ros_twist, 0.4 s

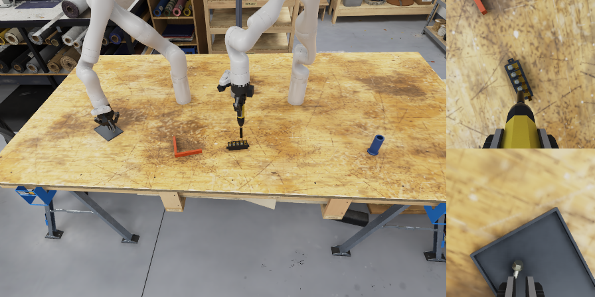R 345 -666 38, 0 0 -100, 41 -91 0, 9. L 445 30 238, 0 1 -100, -97 24 1, 31. Camera 1360 71 965, -68 -10 -73, -8 99 -5

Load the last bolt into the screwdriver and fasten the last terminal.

right_twist: {linear: {x: -0.004, y: 0.014, z: -0.007}, angular: {x: 0.01, y: 0.00, z: -0.51}}
right_gripper: {position: 0.010}
left_twist: {linear: {x: 0.000, y: 0.000, z: 0.000}, angular: {x: 0.00, y: 0.00, z: 0.00}}
left_gripper: {position: 0.021}
